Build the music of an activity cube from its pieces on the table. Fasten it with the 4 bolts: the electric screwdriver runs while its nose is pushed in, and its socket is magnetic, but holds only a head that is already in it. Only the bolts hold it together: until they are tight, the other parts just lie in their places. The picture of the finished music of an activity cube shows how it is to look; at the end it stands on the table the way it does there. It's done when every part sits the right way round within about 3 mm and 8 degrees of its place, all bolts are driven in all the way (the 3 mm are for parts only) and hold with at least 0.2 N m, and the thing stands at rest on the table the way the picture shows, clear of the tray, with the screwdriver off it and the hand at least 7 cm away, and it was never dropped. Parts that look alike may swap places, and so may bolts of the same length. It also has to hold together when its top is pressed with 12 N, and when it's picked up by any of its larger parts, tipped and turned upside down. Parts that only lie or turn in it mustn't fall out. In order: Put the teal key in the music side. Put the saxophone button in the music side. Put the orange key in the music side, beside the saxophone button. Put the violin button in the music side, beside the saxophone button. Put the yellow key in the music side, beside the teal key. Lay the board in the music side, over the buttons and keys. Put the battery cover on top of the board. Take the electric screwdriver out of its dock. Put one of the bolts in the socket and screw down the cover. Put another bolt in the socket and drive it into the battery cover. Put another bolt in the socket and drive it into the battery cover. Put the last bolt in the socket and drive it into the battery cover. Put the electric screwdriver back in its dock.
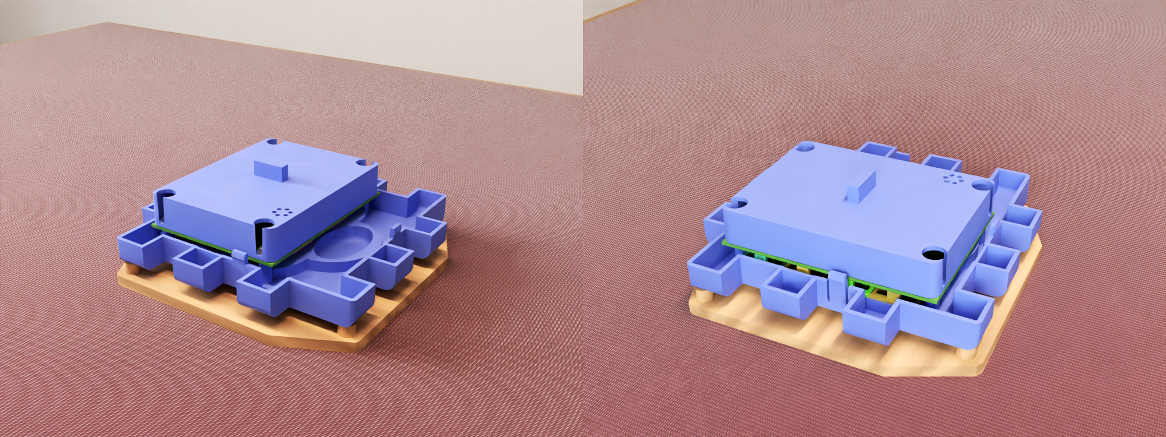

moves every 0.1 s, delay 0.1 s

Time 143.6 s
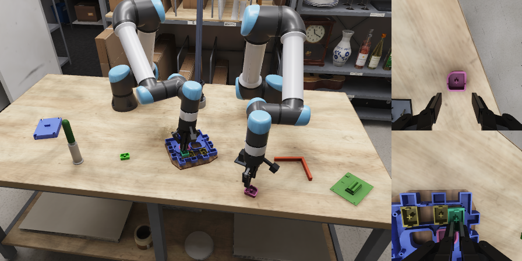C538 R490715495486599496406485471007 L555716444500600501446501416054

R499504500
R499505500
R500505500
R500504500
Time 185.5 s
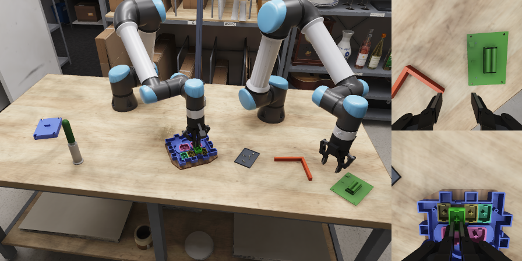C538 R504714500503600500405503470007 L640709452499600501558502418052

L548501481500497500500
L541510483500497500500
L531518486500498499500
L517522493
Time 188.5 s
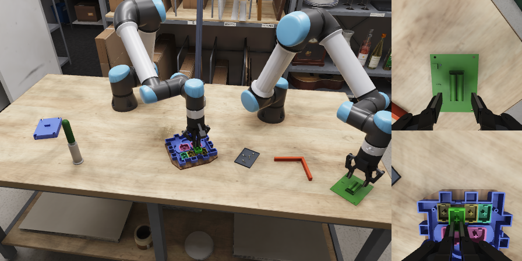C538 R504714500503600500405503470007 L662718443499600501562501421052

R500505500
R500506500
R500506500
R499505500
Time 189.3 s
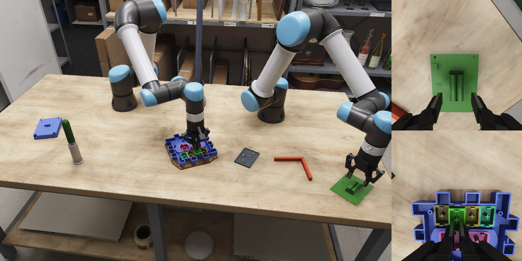C538 R504719500503600500405503470007 L662718443499600501562501421052

R500505500
R500505500
R499505500
R499505499
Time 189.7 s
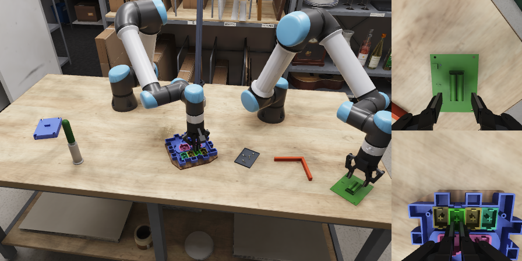C538 R504721500503600500405503470007 L662718443499600501562501421052

R500505499
hold
R500500500
hold
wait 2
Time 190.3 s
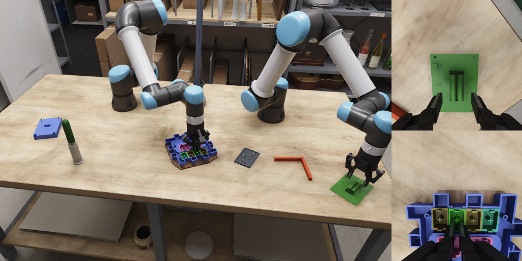C538 R504722499503600500405503470007 L662718443499600501562501421052

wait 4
R500500500501500500515
R499500500501500500510
R499500500500500500500
hold
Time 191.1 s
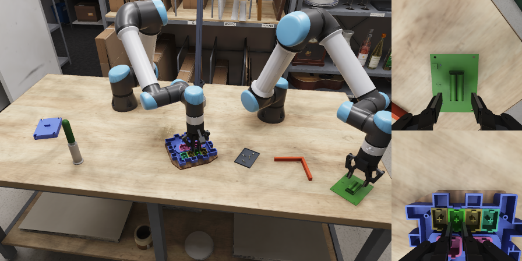C538 R504722499503600501405503470017 L662718443499600501562501421052

R501498500
R501492500
R501486500
R501481499
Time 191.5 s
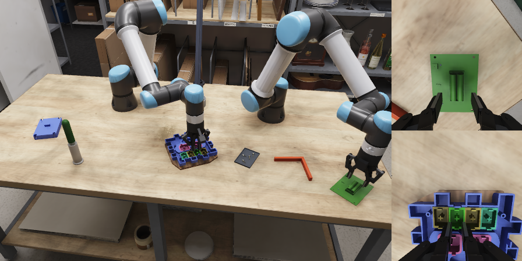C538 R504719500503600501405503470018 L662718443499600501562501421052

R500479499
R499479500
R499485501
R499492500
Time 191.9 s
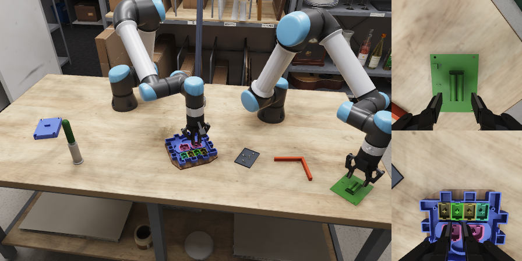C538 R504711499503600500405503470018 L662718443499600501562501421052

hold
hold
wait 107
L500501500
L501505501
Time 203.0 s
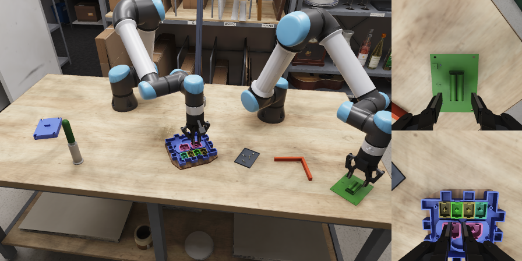C538 R504710499503600501405503470018 L662718443499600501562501421052

L501511502499499500500
L501515502
L501516500
L501515500
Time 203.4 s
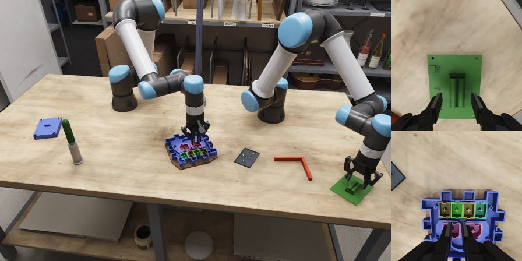C538 R504710499503600501405503470018 L662723443499600500562501422052

L500513501
L500508501
hold
hold
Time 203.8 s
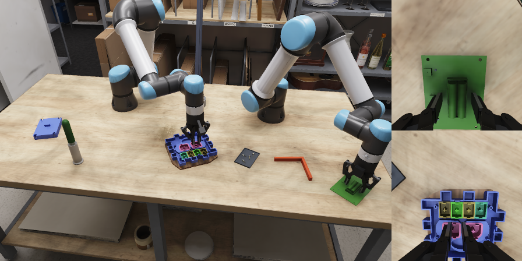C538 R504710499503600501405503470018 L662728443499600500562501422052

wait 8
L500500500500500499470
hold
hold
hold
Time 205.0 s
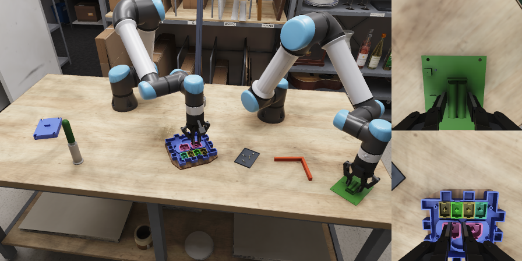C538 R504710499503600501405503470018 L662727443500600500562500422033

L500496500
L500489500
L500482499
L500482499
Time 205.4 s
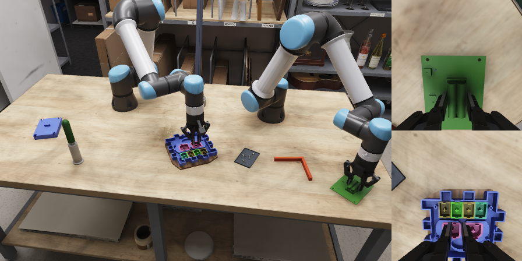C538 R504710499503600501405503470018 L662725443500600500562500422033

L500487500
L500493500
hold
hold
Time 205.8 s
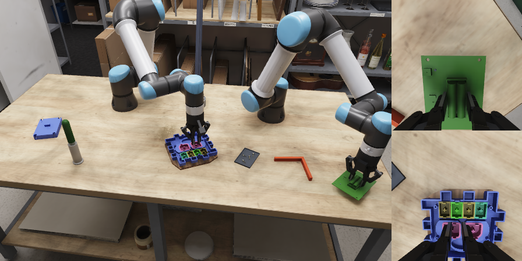C538 R504710499503600501405503470018 L662720443500600500562500422033

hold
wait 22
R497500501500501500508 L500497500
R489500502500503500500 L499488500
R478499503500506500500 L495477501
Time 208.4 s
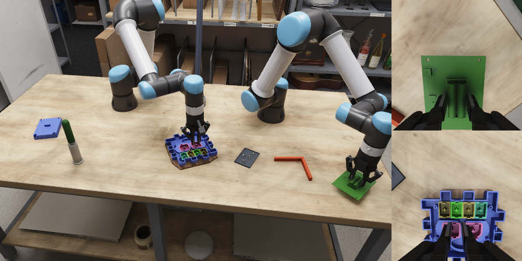C538 R503710500503600501405503470026 L662720443500600500562500422033

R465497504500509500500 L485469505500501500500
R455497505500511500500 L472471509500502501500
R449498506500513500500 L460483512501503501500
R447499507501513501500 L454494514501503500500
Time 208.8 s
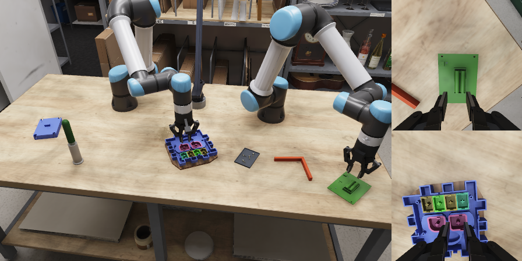C538 R489709502503600500402503482026 L655708445500600499561499421034

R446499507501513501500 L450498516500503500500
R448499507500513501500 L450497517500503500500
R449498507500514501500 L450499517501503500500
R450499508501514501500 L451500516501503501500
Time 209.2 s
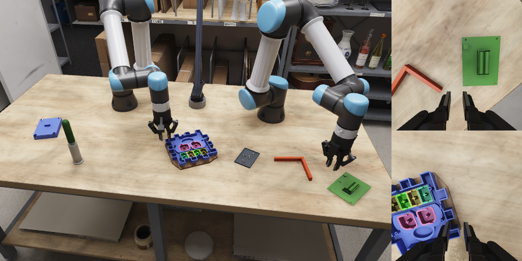C538 R466709505503600500400503502026 L635706453500600500557500418022

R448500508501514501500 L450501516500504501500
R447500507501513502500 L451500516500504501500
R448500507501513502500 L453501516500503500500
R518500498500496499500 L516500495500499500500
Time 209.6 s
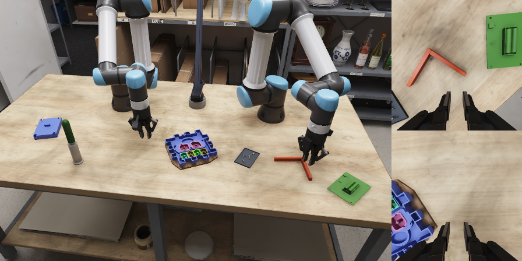C538 R444708509503600500403503523026 L614706461500600500553500415022

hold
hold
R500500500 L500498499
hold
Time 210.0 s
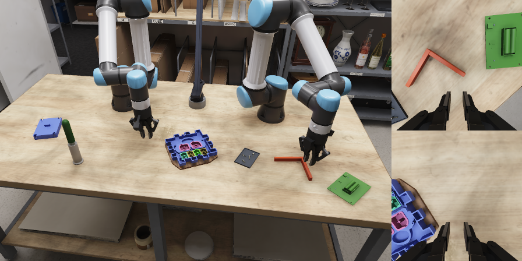C538 R448708509504600500402504520026 L617706459500600500553500415022

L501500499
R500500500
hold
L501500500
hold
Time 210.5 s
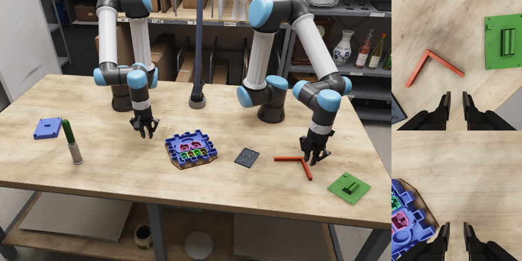C538 R448708509504600500402504520026 L617706459500600500554500416022

hold
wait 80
R497500500 L502500499500500500530
R489499503500503501500 L510500496500499500500
R478499507500506501500 L522501493
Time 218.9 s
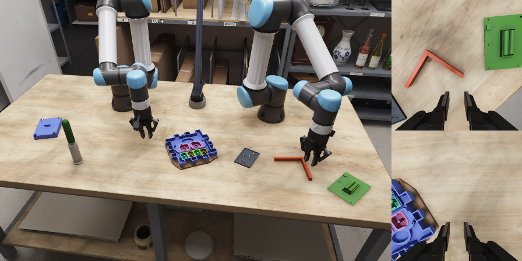C538 R447708509504600500402504520026 L618706459500600500554500416042

R465498511500509500500 L535502489500498500500
R456498513500511500500 L543503486500497500500
R450498515501513501500 L548501483500497500500
R450499516501513501500 L547500482500497500500
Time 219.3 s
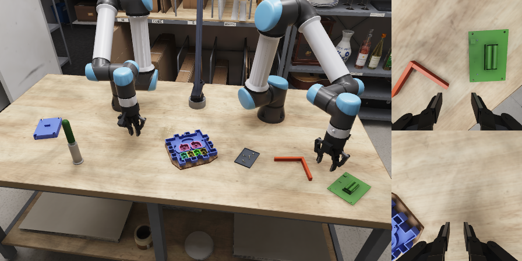C538 R431708514504600499406504534026 L634707453499600500557500418052

R449499517500514501500 L549501483500497500500
R449499517501514501500 L547506485500498500500
R447498516501514502500 L540515486500498499500
R448498515501513502500 L527523490500498499500
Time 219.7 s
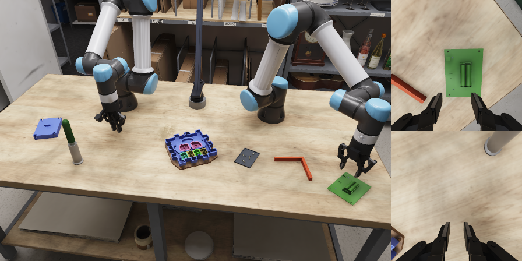C538 R409707522504600499415504553026 L655709445499600500560501420052

R447498514501513502500 L515524495
R449499514501514501500 L504519499
R448499515501514501500 L499510500
R447498516501513502500
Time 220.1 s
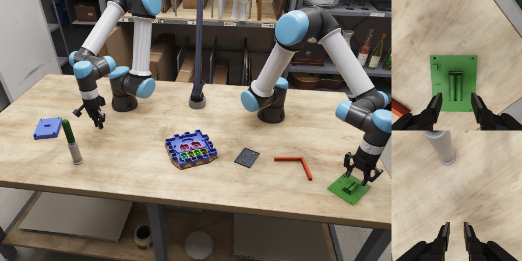C538 R387707529503600499428503569026 L660718443499600501561501421052

R446498517501513502500
R447499518501514501500
R448499518501514501500
R449498517500514502500
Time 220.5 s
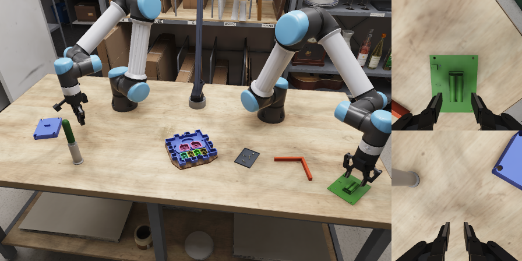C538 R364706537502600499443502582026 L660718443499600500561501421052

R449497516500514502500
R448497516501513501500
R447498516501513501500
R444499516501514501500
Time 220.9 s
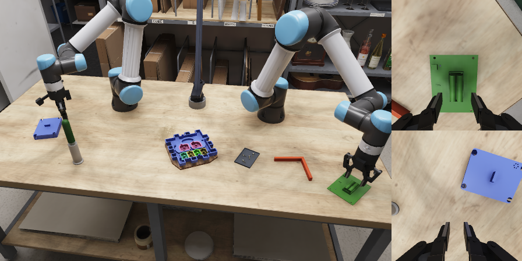C538 R342705545501600499461501592026 L660718443499600500561501421052

R444499517501514501500
R447502517500513502500
R455511514500511502500
R467520511501508501500
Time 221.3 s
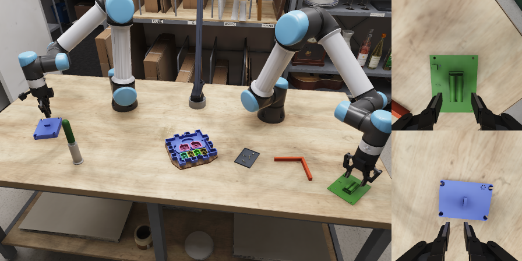C538 R319706553500600499480501598026 L660718443499600500561501421052

R483523506501505501500
R494519501
R499510499
L501500500
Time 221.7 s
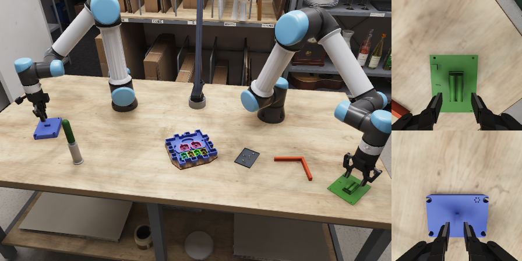C538 R313714556500600500486500599026 L660718443499600500561501421052

R500500500
L500500500
R500500500
hold
hold
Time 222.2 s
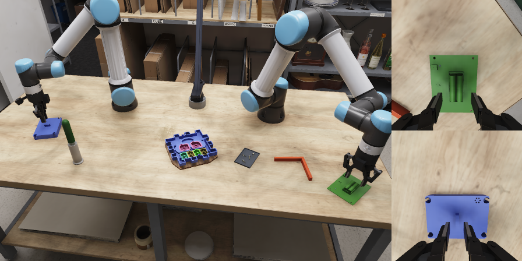C538 R313714556499600500486500599026 L660718443499600500561501421052

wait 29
L500503500
L499509501
L499514502
L499515501
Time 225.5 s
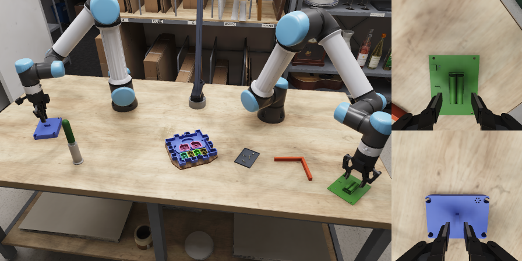C538 R313714556499600500486500599026 L660720443499600500561501421052

L500515501
L499514500
L499510500
hold
